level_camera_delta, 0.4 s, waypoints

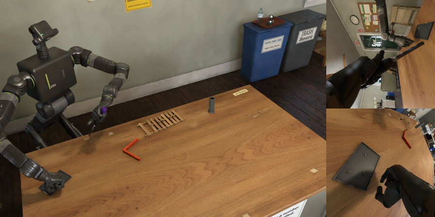R -611 1210 951, -1 96 -27, 68 20 71, 3, tips 18 34 107, 18 60 108, 6 43 74, -10 41 66, -22 39 59. L -368 975 1185, 32 55 -77, 75 35 57, 0, tips 64 -96 79, 21 -29 72, 5 -27 62, -11 -25 57, -29 -45 74. Base. Camera 2001, -3 59 80, 100 5 0

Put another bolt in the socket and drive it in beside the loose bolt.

R471503530511451513499t500500500i500500500m500501499r499500500l500500500 L500499500500500500500t500500501i501500496m500499499r500499497l500500500 B500500500
